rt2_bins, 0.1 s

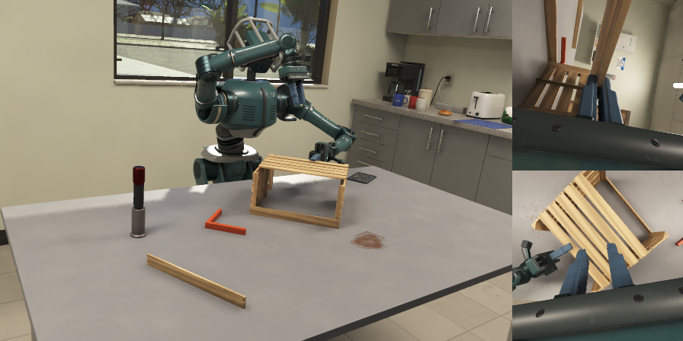R 534 -116 389, 36 9 -93, 25 -97 0, 25. L 522 -5 154, 52 -85 0, 0 0 100, 4. Base. Camera 1808 -1137 589, -80 54 -28, 54 84 8

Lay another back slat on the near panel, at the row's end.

0 128 127 127 128 128 128 196 128 128 128 128 128 128 254 128 128 128
